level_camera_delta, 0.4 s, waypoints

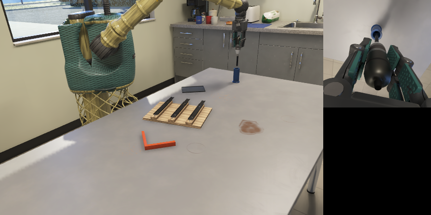R 473 358 1674, 0 100 2, -75 -2 66, 33. Base. Camera 1374, -3 42 91, 100 6 0

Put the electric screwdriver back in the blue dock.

R500550499500500500491 B500500500
